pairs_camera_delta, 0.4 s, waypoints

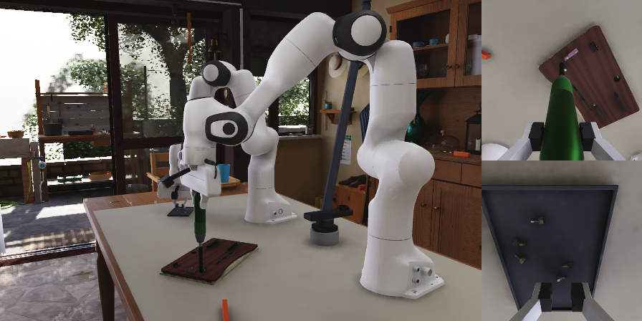R -277 204 1885, 0 99 14, -100 -1 9, 18. L -114 115 1136, -1 99 13, -49 -12 87, 33. Camera 487, -1 -99 -14

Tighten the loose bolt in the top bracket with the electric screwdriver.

R: position x=+0 y=+0 z=+0 | L: position x=+0 y=-1 z=+0 rotation rx=+0.2 ry=+0.0 rz=+0.2 grip=-33
